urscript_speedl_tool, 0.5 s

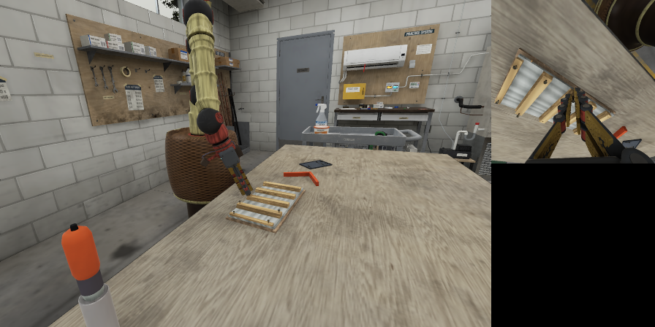R -9 328 742, 39 92 12, -24 -2 97, 6. Base. Camera 1141, -1 29 96, 100 3 0

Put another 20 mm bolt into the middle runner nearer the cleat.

speedl(in_tool([0.002, -0.001, 0.005, 0.00, 0.00, 0.00]), a=5)
rq_move(230)
set_base([0.000, 0.000, 0.000])
